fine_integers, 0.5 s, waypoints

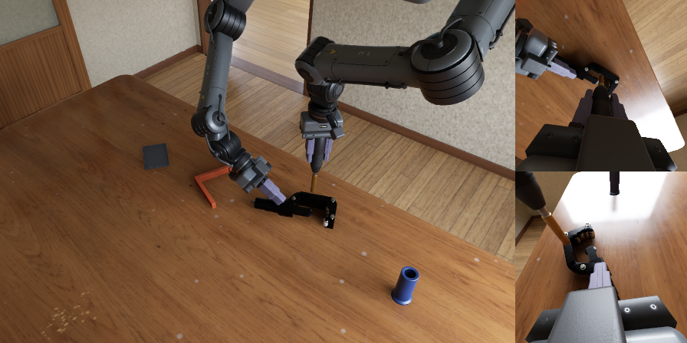R 346 -56 814, -12 82 -56, 99 16 1, 0. L 272 4 953, 1 0 -100, -70 71 -1, 32. Base. Camera 1037 435 1664, -58 -48 -66, -63 77 0
34622,-5605,81400,-14789,-17475,-7929,0,27166,412,95257,-11912,29034,-86,3193,0,0,0

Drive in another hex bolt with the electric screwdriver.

33912,-5952,80032,-15026,-17655,-7614,0,23637,4610,95108,-11939,29062,-55,39,-2,2,0
